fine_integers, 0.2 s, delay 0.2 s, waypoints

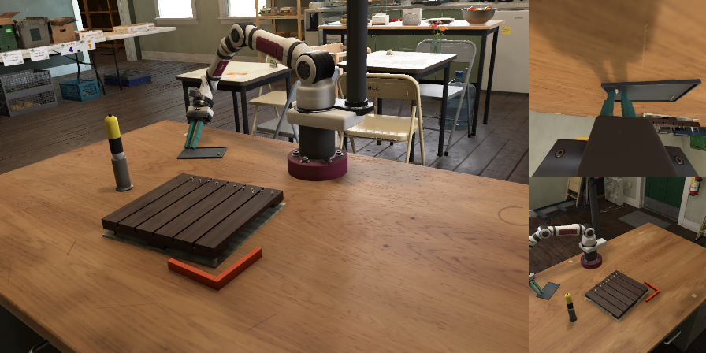R 63 -458 22, 68 20 -71, -28 96 0, 12. Camera 1049 673 506, -71 -59 -38, -62 78 -7
6252,-45800,2176,-3263,23388,1409,1213

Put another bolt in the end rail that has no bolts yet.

6264,-45869,2109,-3673,23339,1577,1212
